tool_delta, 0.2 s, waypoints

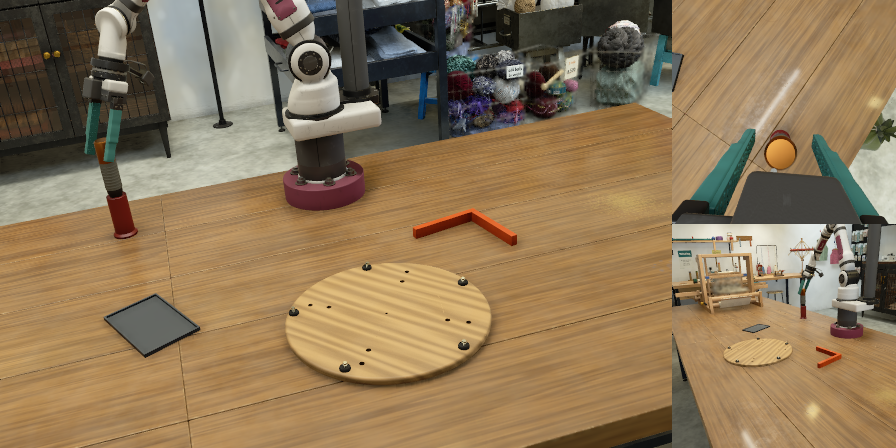R -498 455 1309, -27 92 -28, -70 1 72, 66. Camera 634, -5 45 89, 99 10 0

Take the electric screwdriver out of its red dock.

R488500525500500500492
